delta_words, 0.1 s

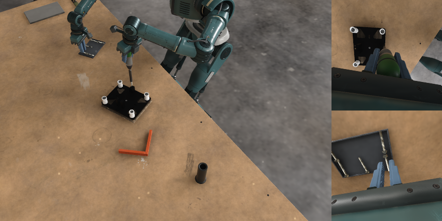R -473 1221 1413, 0 100 0, -35 0 -94, 13. L -176 1009 1112, -19 97 17, 66 0 75, 33. Base. Camera 1256, 0 78 62, 100 0 0

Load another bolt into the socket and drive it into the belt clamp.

R right 0 L right 1 down 4 tipaway 0 close 32
